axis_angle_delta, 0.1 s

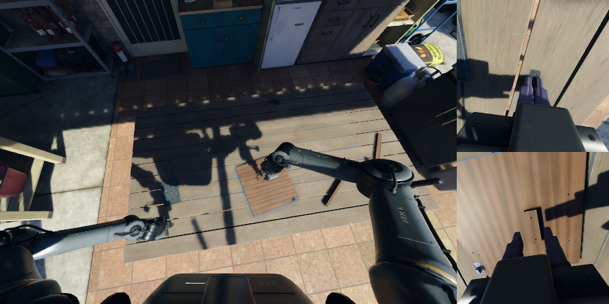R 412 -207 87, 0 1 -100, 94 33 0, 38. L 141 330 16, -1 0 -100, -96 -27 1, 7. Base. Head 0 69. Camera 216 0 943, 36 0 -93, 0 -100 0

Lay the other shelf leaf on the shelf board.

left position: 0.0 0.1 1.4; gripper: 0.0
base: 0.0 0.0 0.0
